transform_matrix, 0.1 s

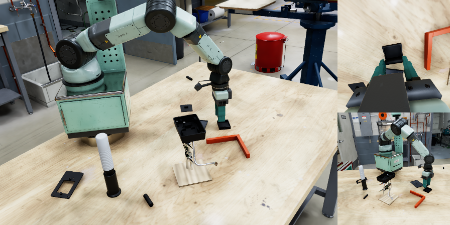R 38 503 52, 5 -1 -100, 100 -1 5, 48. Camera 1174 269 727, -87 2 -49, 7 99 -9
matrix: 0.010 0.999 0.046 0.038 1.000 -0.010 -0.009 0.503 -0.008 0.047 -0.999 0.052; gripper: 0.048

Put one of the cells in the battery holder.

matrix: 0.019 0.999 0.047 0.041 1.000 -0.019 0.000 0.503 0.001 0.047 -0.999 0.042; gripper: 0.045
